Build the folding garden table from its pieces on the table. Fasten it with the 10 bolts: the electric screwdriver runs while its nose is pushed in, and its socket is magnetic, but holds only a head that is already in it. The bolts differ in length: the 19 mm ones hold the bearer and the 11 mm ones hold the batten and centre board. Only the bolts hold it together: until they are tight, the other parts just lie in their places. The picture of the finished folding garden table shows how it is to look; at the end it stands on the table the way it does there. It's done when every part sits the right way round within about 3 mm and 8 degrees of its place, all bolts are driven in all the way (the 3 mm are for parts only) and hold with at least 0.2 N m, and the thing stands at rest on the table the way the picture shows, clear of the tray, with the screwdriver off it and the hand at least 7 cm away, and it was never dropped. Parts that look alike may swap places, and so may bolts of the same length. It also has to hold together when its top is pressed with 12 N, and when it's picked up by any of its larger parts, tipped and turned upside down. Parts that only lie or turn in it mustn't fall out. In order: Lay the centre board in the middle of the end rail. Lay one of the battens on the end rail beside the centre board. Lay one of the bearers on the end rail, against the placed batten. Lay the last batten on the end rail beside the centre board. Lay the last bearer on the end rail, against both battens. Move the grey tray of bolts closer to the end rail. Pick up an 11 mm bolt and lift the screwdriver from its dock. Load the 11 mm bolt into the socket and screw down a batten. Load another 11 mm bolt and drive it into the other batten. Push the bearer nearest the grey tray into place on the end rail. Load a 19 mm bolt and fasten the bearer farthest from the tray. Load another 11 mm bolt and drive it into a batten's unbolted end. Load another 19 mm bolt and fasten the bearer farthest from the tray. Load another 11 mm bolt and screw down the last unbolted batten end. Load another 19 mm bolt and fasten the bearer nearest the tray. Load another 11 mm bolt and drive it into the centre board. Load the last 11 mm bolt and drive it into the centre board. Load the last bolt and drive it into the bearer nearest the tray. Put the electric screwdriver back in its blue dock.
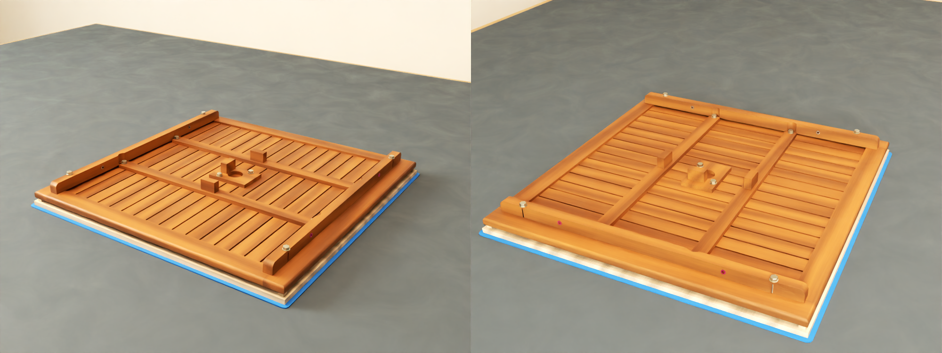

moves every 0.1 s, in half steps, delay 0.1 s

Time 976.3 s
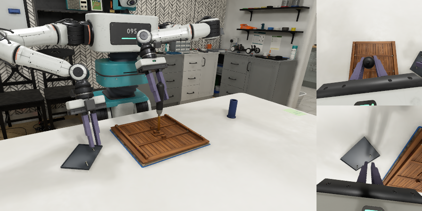C521 R444606421523594474578499563013e360518438 L506575462532588465424502435034e557502502

L500510500
hold
hold
hold
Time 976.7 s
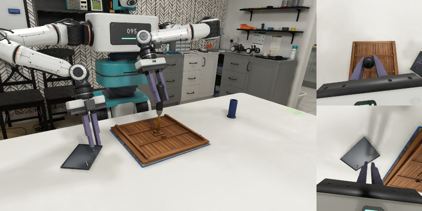C521 R444606421523594474578499563013e360518438 L506576462533588465424503435034e557502502

L501510502
hold
hold
hold
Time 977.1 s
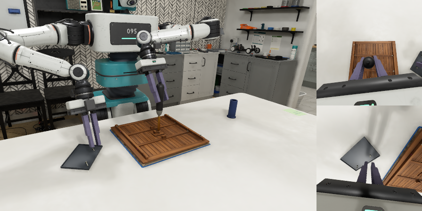C521 R444606421523594474578499563013e360518438 L506576462533588465424502435034e557502502

hold
hold
L500510500
hold
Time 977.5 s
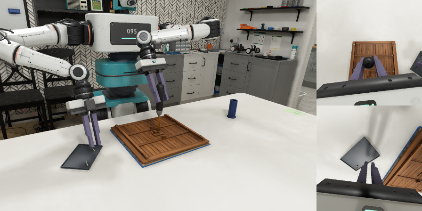C521 R444606421523594474578499563013e360518438 L506576462532588465424502435034e557502502

hold
hold
hold
hold
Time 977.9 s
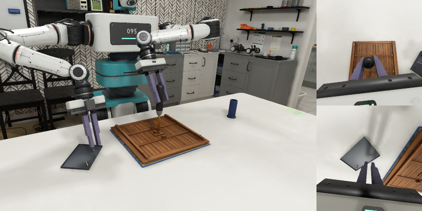C521 R444606421523594474578499563013e360518438 L506576462533588465424502435034e557503502

hold
hold
hold
hold
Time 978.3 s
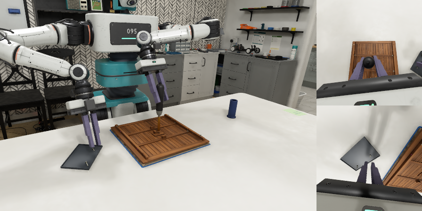C521 R444606421523594474578499563013e360518438 L506576462533588465424502435034e557503502

hold
L503510501
hold
L500508500
